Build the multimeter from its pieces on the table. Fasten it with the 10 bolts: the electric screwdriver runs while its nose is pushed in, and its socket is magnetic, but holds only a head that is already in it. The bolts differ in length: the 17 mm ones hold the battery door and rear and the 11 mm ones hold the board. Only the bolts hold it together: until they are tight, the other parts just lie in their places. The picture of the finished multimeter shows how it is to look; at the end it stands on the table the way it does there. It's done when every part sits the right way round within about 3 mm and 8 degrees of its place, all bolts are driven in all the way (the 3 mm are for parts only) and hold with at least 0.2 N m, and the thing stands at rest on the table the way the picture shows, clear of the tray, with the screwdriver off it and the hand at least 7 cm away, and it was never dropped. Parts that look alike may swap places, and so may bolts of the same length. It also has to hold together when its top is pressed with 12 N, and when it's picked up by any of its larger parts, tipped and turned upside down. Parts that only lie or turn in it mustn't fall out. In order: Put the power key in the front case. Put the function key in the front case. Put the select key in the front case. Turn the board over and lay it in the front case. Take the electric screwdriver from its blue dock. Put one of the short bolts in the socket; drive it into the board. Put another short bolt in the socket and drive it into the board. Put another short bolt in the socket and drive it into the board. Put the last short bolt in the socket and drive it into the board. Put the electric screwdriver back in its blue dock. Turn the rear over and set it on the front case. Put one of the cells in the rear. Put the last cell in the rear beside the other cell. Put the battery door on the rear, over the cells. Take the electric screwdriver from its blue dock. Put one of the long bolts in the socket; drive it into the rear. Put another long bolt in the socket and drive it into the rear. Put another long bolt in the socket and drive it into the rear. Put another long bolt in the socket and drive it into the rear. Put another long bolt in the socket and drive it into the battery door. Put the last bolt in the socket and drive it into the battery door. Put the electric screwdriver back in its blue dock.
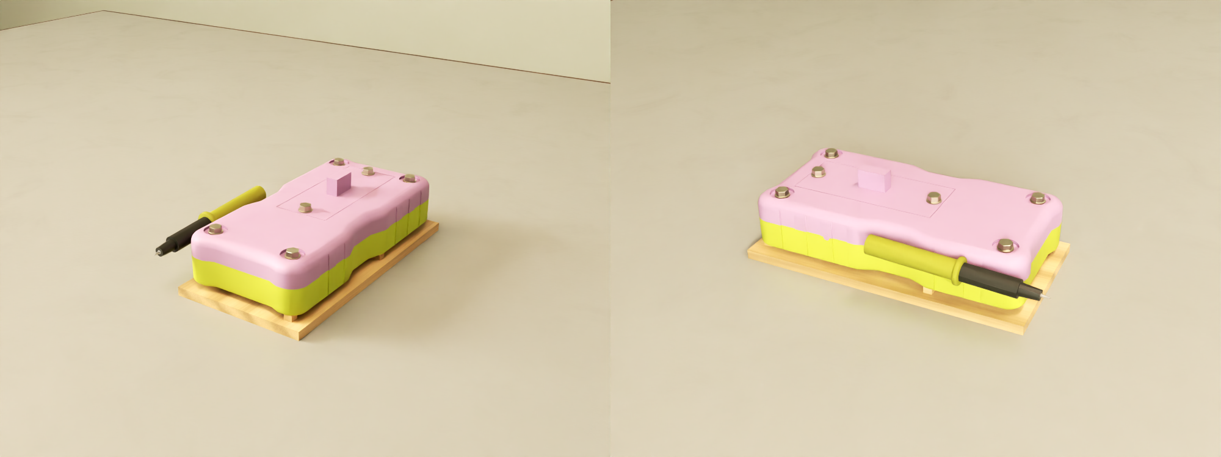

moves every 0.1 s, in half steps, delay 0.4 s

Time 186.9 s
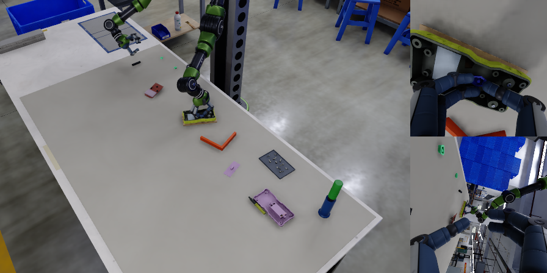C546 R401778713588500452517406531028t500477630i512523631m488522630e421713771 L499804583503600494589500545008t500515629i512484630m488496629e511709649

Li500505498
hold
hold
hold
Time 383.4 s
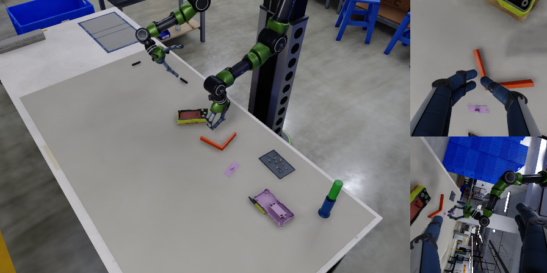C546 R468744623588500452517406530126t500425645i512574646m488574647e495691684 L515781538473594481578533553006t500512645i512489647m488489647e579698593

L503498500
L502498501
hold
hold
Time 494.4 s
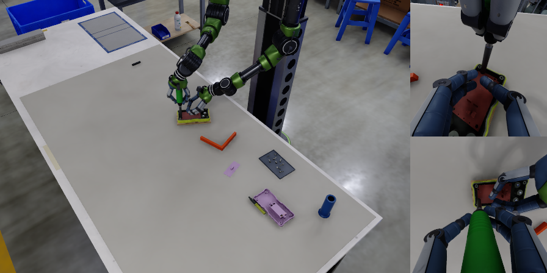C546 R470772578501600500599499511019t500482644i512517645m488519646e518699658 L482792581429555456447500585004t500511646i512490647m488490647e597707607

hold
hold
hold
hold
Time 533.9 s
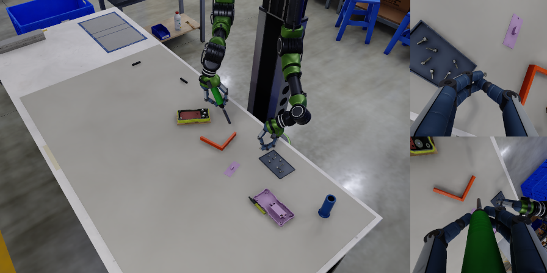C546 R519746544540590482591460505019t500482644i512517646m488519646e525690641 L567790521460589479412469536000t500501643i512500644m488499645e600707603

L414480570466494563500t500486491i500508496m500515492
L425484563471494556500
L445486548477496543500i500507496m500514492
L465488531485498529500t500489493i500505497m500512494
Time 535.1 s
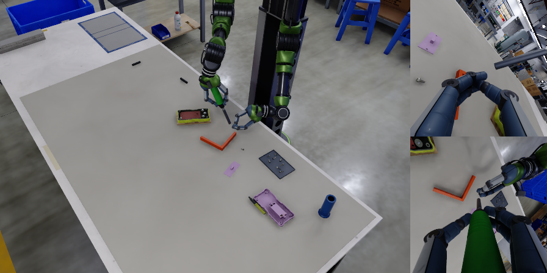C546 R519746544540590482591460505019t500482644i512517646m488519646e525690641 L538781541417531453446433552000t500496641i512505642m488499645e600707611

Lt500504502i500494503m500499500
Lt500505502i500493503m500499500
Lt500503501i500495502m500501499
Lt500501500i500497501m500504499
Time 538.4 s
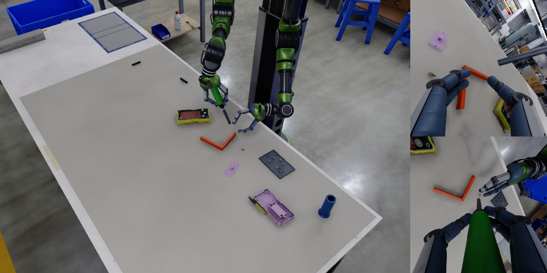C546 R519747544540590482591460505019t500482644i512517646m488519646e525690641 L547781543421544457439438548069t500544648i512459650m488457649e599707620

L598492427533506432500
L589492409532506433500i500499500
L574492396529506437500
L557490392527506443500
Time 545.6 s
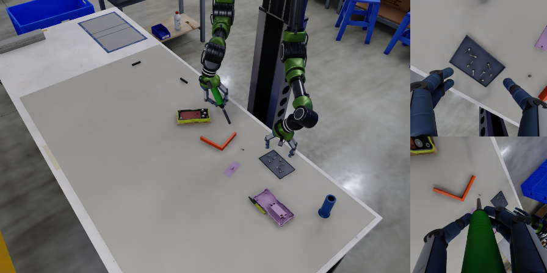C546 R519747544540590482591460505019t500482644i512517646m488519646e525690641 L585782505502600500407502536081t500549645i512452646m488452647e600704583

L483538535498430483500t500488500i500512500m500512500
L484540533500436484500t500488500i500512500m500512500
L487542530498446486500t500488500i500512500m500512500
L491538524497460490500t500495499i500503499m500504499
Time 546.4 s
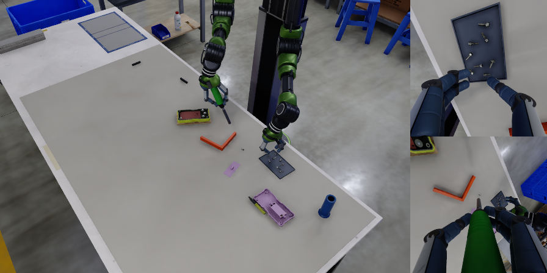C546 R519746544540590482591460505019t500482644i512517646m488519646e525690641 L581795515519598508409520465024t500521646i512479647m488480647e598707598

Lt500516508i500490505m500489505
Lt500517509
Li500490504
hold
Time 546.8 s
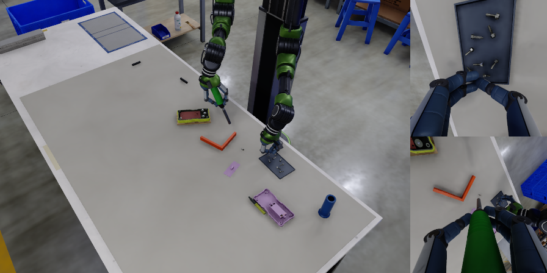C546 R519746544540590482591460505019t500482644i512517646m488519646e525690641 L580799517520598509412522458000t500500636i512495641m488495641e598707598

L500500503
L499504502
L499510502500500503500
L499512502
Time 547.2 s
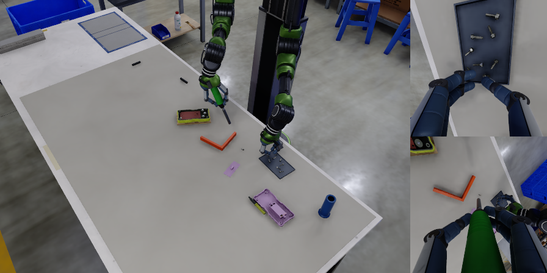C546 R519746544540590482591460505019t500482644i512517646m488519646e525690641 L580799516520598509412522458014t500516645i512485646m488485646e598707598

L503508502
L508504506
L515500510
L520498513
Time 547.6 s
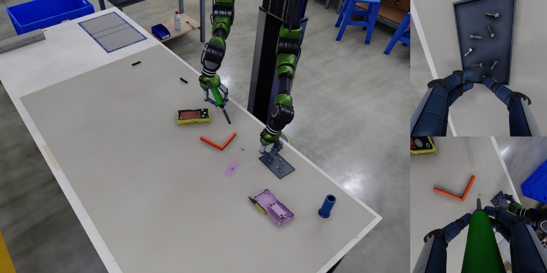C546 R519746544540590482591460505019t500482644i512517646m488519646e525690641 L580800516519598509412521458016t500517645i512484646m488484646e598707597

L519498512t500501500
L513498510
L506492505
L503480505
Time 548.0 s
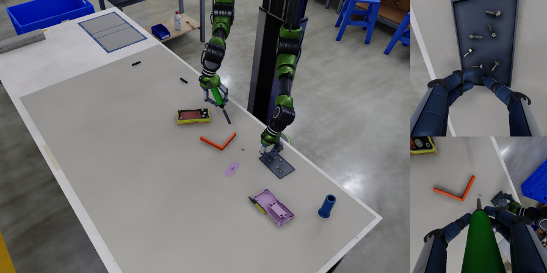C546 R519746544540590482591460505019t500482644i512517646m488519646e525690641 L582801517519598509411521458015t500517645i512484646m488484646e598707598

L499466512
L490454525
L486452535
L486456535
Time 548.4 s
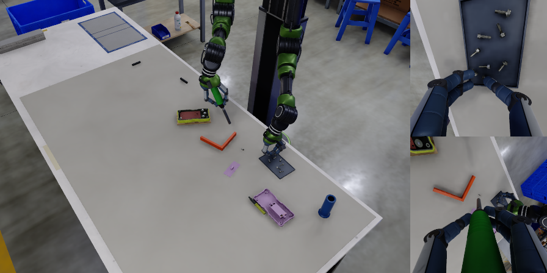C546 R519747544540590482591460505019t500482644i512517646m488519646e525690641 L584800518519598509411521458016t500517645i512484646m488484646e598707599

L490468525
L496482515
hold
hold
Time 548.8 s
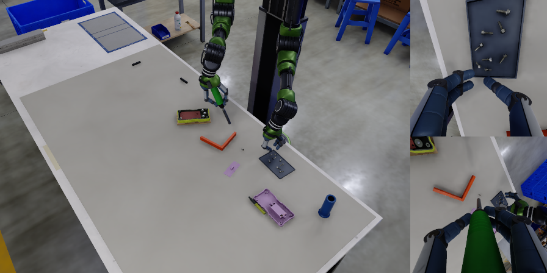C546 R519746544540590482591460505019t500482644i512517646m488519646e525690641 L582793522519598509411521458016t500517645i512484646m488484646e599707607

hold
hold
hold
hold
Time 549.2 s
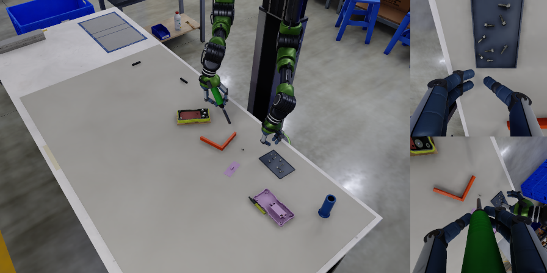C546 R519747544540590482591460505019t500482644i512517646m488519646e525690641 L581790524519598509412521458016t500517645i512484646m488484646e600707608

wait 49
L500498503498502499500t500496500i500504500m500504500
L499498502495510496500t500496498i500503499m500503499
L498500503491520493500t500486494i500510496m500511496
L496500502484538488500t500478489i500517493m500517493
L495500503479554481500t500481490i500516493m500516493
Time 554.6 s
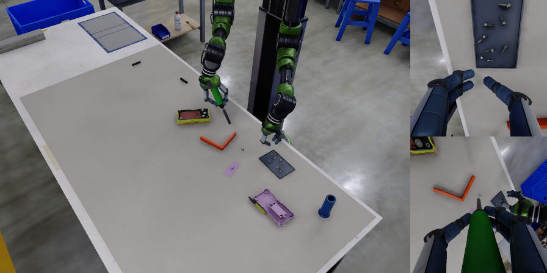C546 R519746544540590482591460505019t500482644i512517646m488519646e525690641 L581790524519598509412521458016t500517645i512484646m488484646e600707608

L495500503474566477500t500490495i500510496m500509496
L496502505473570476500t500512507i500492504m500492504
L498502506473572476500
L498502503476572476500
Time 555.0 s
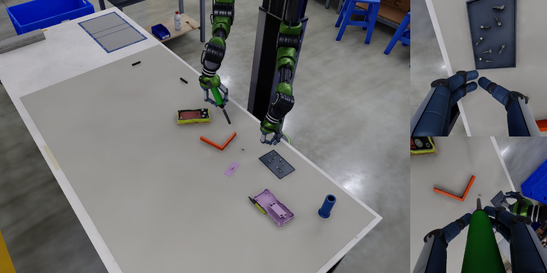C546 R519747544540590482591460505019t500482644i512517646m488519646e525690641 L581791524524597500407523470000t500502639i512496642m488495643e600707611

L499502502477572474500
L498502499477572474500
L499502502477574474500
L497502500480574474500
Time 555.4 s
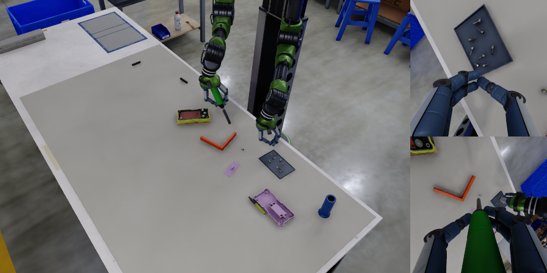C546 R519746544540590482591460505019t500482644i512517646m488519646e525690641 L580791524532591473407535506004t500511645i512490646m488490646e602707617

L499502502481574472500
L498500499481572472500
L500502500481572472500
L500502500483572474500
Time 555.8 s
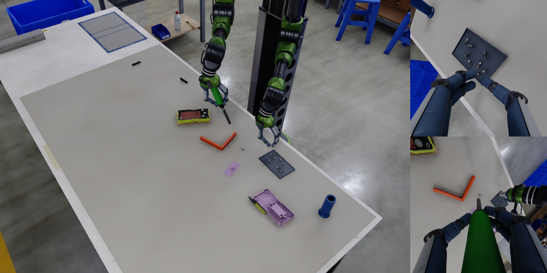C546 R519747544540590482591460505019t500482644i512517646m488519646e525690641 L580791523528580447423552538008t500513646i512488646m488488646e604706622

L501504498484574472500
L501504498485574470500
L501504498486574469500
L500502497486572469500
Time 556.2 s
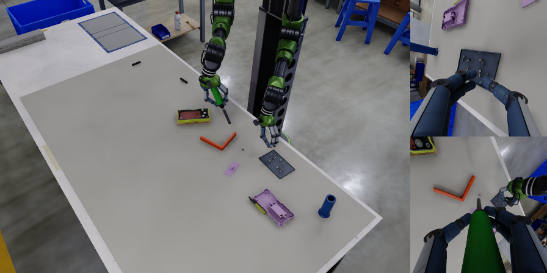C546 R519746544540590482591460505019t500482644i512517646m488519646e525690641 L579792522513570430455567559008t500513646i512488646m488488646e605705626

L499500494487572467500
Rm500474488 L499500494487572467500
L501498493489574466500
L499500494490574467500
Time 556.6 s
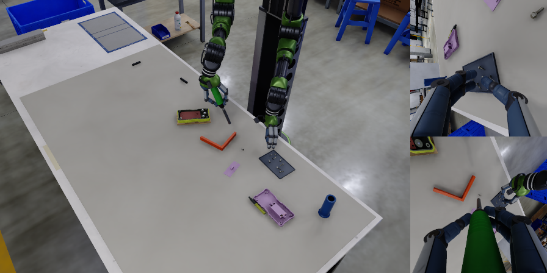C546 R519746544540590482591460505019t500482644i512517646m488519646e525690641 L579792521491563423496577564008t500513646i512488646m488488646e604705627

L501500493492572465500
L501500493492572465500
L501500493493572464500
L499500494496572463500
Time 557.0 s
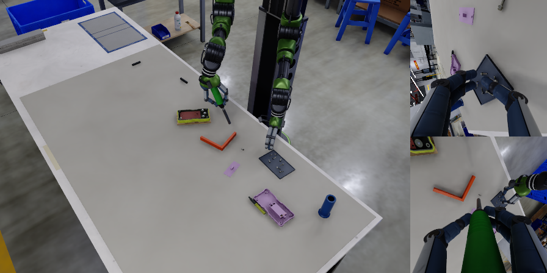C546 R519746544540590482591460505019t500481644i512517646m488519646e525690641 L578793519469562428538578550008t500513646i512488646m488488646e603705626

L499500494496570463500
L499498494496570463500
L498498493496570463500
L498500493497572462500
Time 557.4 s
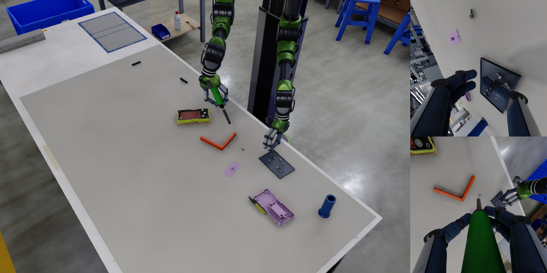C546 R519746544540590482591460505019t500481644i512517646m488519646e525690641 L578793518452568444573566519008t500513646i512488646m488488646e601706623

L496498492498572460500
L497500495500570462500
L495498493500570462500
L494500495500570462500
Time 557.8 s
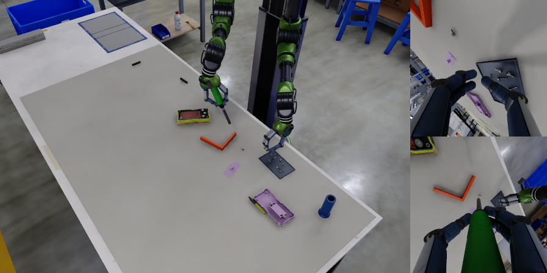C546 R519746544540590482591460505019t500481644i512517646m488519646e525690641 L578794517449577462585551488008t500513646i512488646m488488646e601707618

L495498493501570460500
L494498495501568460500
L494498495501568460500
L494500498501564463500
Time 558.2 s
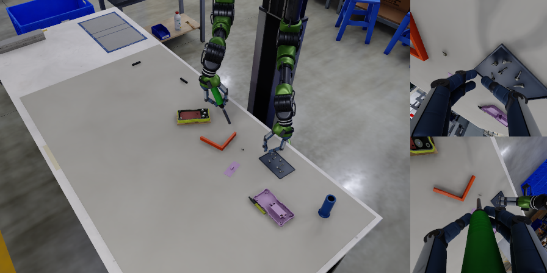C546 R519746544540590482591460505019t500481644i512517646m488519646e525690641 L577794516456588483582531451008t500513646i512488646m488488646e600707613

L496500499501550470500
L496498499500534480500
L497498500500518490500
L499498502
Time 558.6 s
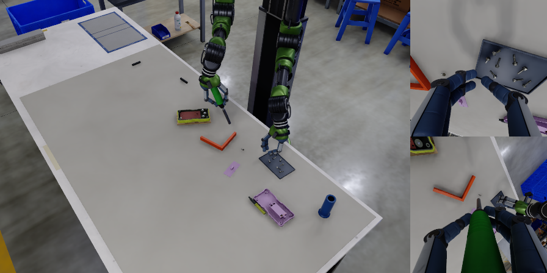C546 R519746544540590482591460505019t500481644i512517646m488519646e525690641 L576794515475597498560514421008t500513646i512488646m488488646e600707608

hold
hold
hold
hold
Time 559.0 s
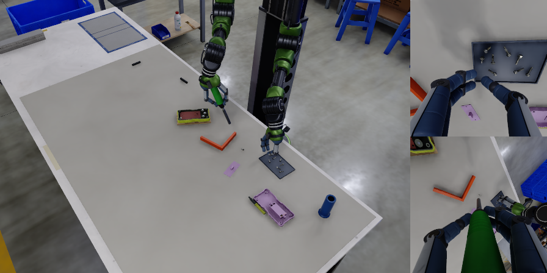C546 R519746544540590482591460505019t500481644i512517646m488519646e525690641 L576795515487599503544508411008t500513646i512488646m488488646e599707606

hold
hold
hold
hold
hold
hold
hold
hold
hold
hold
hold
hold
hold
hold
hold
hold
hold
hold
hold
hold
hold
Ri500480491
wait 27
L506504505498504499500
L513510510498506499500
L522522514500508500500
L526530515499508502500
L521530512
L512522507497504500500
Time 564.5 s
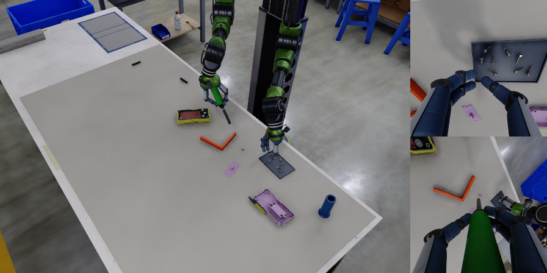C546 R519746544540590482591460505019t500481644i512517645m488519646e525690641 L576795515487599503543508410008t500513646i512488646m488488646e599707607

L503512502
L499504502
L499500502500500500500
hold
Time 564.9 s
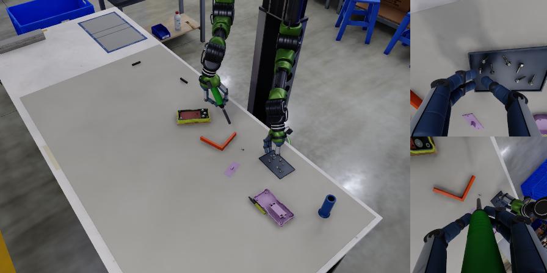C546 R519746544540590482591460505019t500481644i512517645m488519646e525690641 L580800517487599503539508408008t500513646i512488646m488488646e599707607

hold
hold
hold
L500498503
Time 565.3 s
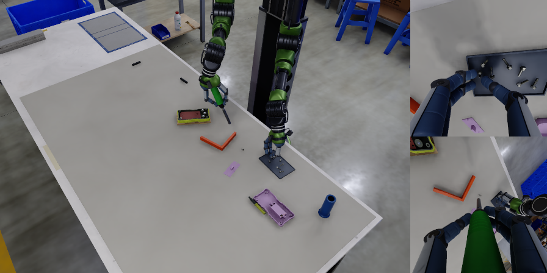C546 R519747544540590482591460505019t500481644i512517645m488519646e525690641 L580802517487599502538507408008t500513646i512488646m488488646e599707607

L500500503
L500502503
L500504503
hold
L500502503
L500502503
L500504503
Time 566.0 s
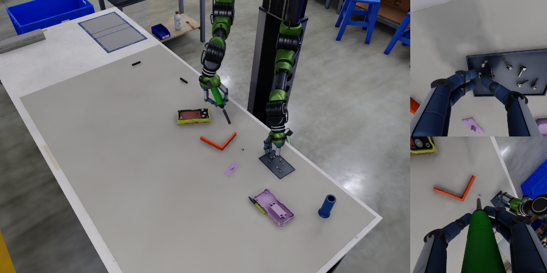C546 R519746544540590482591460505019t500481644i512517645m488519646e525690641 L580802517487599503538508408008t500513646i512488646m488488646e599707607

L500504503
L500498503
hold
hold
Lt500501500
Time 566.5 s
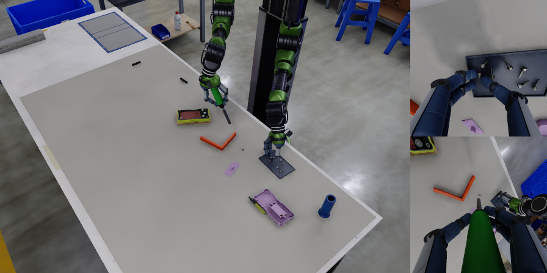C546 R519746544540590482591460505019t500481644i512517645m488519646e525690641 L580802516487599502538507408007t500512645i512488646m488488646e599707606

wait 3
Lt500496500i500504500m500504500
hold
Lt500495500i500504500m500504500
Lt500495500i500504500m500505500
Lt500498500i500502500m500502500
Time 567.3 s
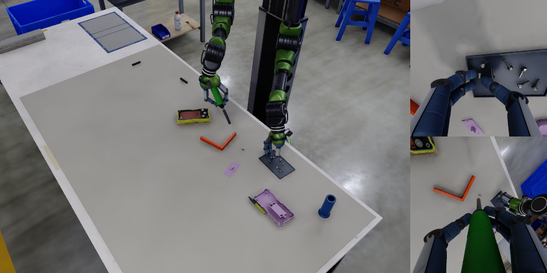C546 R519746544540590482591460505019t500481644i512517645m488519646e525690641 L580802517487599503538507408008t500513645i512488646m488488646e599707607

Lt500496498i500503499m500503499
L500500503t500490495i500508497m500508497
Lt500485492i500512494m500512494
Li500511495
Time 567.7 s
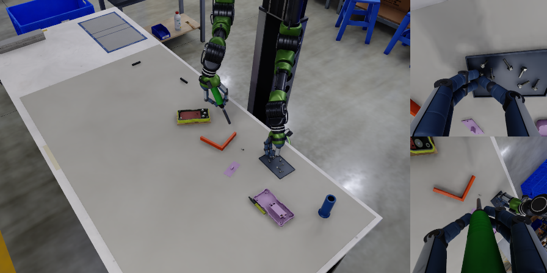C546 R519746544540590482591460505019t500481644i512517645m488519646e525690641 L580802516487599503538507408000t500507645i512493646m488493646e599707607

L500500503t500489494
Lm500509496
Li500507497
hold
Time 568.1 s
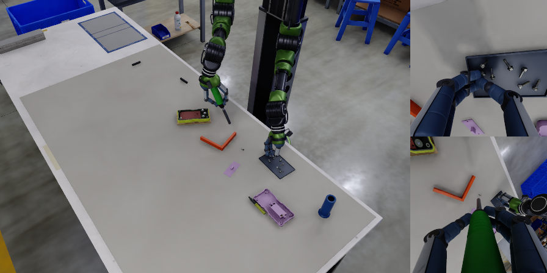C546 R519746544540590482591460505019t500481644i512517645m488519646e525690641 L580803517487599503538508408000t500502643i512497645m488497645e599707606

hold
hold
hold
hold
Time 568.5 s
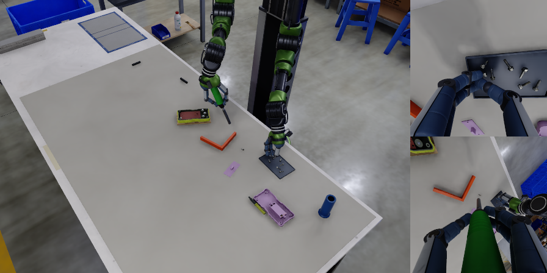C546 R519746544540590482591460505019t500481644i512517645m488519646e525690641 L580803517487599503538507408000t500502643i512499644m488497645e599707606

Lt500483490i500513493m500515492
L499496502t500478485i500517490m500520489
L499494502t500478485
L499490502m500519489
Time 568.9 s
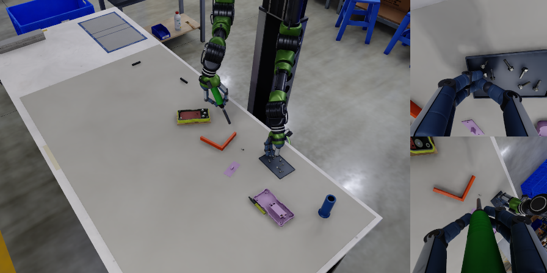C546 R519746544540590482591460505019t500481644i512517645m488519646e525690641 L580803517487599503538507408000t500502643i512499644m488497645e599707606

L500490503t500483488
L500488503i500510494
L500490503
L500492503
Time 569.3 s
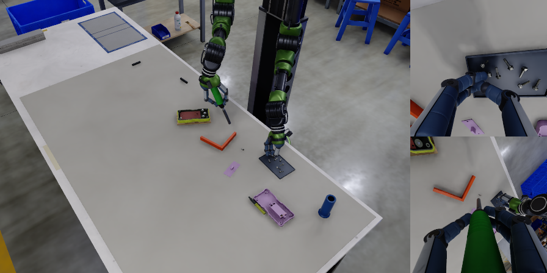C546 R519746544540590482591460505019t500481644i512517645m488519646e525690641 L580802516487599503538507408000t500496640i512506641m488499644e599707607

L500494503
hold
hold
hold
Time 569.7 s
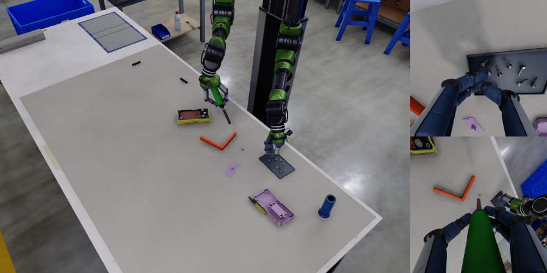C546 R519746544540590482591460505019t500481644i512517645m488519646e525690641 L580801517487599503538507408000t500496640i512506640m488499644e599707607

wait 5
Lt500485489i500508495m500517490
Lt500495497i500499500m500508496
L502498504t500510504i500487505m500495501
Lt500517506i500482506m500489503
Lm500490502
hold
hold
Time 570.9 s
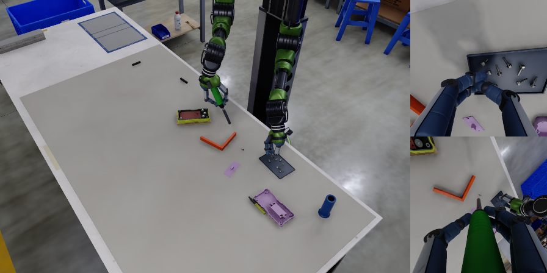C546 R519746544540590482591460505019t500481644i512517645m488519646e525690641 L580801517487599503538507408000t500498640i512504641m488497645e599707607

hold
hold
hold
hold
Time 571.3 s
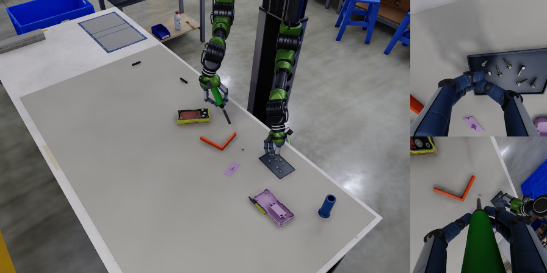C546 R519746544540590482591460505019t500481644i512517645m488519646e525690641 L580801517487599503538507408000t500502642i512502641m488488647e599707608

hold
hold
hold
Lt500511504
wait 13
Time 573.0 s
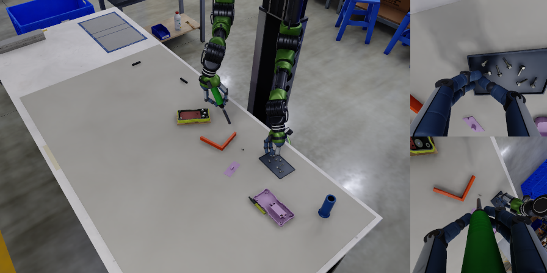C546 R519746544540590482591460505019t500481644i512517645m488519646e525690641 L580801517487599503538507408006t500512645i512491646m488488647e599707608

L502498501
hold
L500496500
L497490500
L494482501
L490468500
L487456497
L484448495
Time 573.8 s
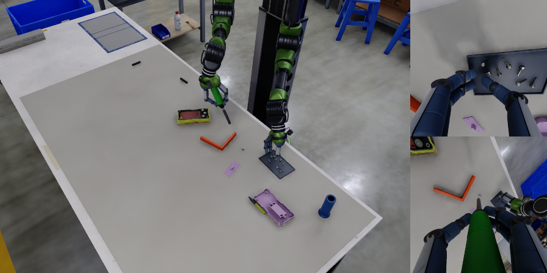C546 R519746544540590482591460505019t500481644i512517645m488519646e525690641 L580801517487599503538508408008t500513646i512488647m488488647e599707607

L485452496
L487462497
L493476499
L494486501
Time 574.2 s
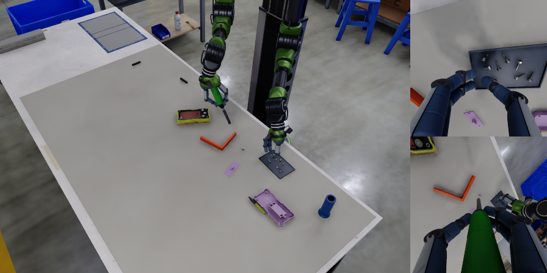C546 R519746544540590482591460505019t500481644i512517645m488519646e525690641 L578795516487599502539507408008t500513646i512488647m488488647e600707609

L499494502
hold
hold
hold
